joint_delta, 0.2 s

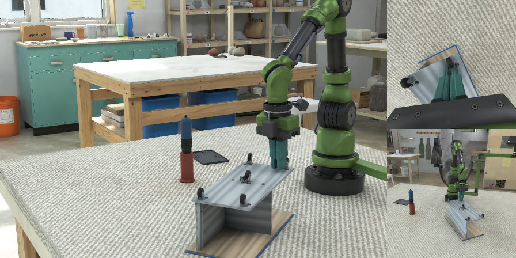R joints -24 3 -5 123 -17 66 -19, 281 104 143, -5 0 -100, -33 94 1, 6. Camera 1087 1149 540, -46 -85 -23, -88 48 -2

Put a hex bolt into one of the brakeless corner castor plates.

R500501500501501497500494
